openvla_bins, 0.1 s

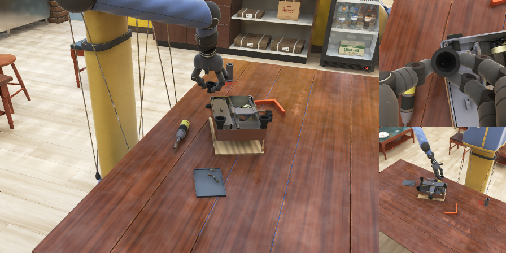R 81 -166 1478, 8 55 83, 98 9 -16, 25, tips 0 -23 176, 15 32 178, -15 16 177. Base. Camera 757, 1 -87 -48

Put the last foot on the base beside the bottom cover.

129 132 131 128 129 128 17 128 128 128 128 128 128 128 128 128 128 128 128
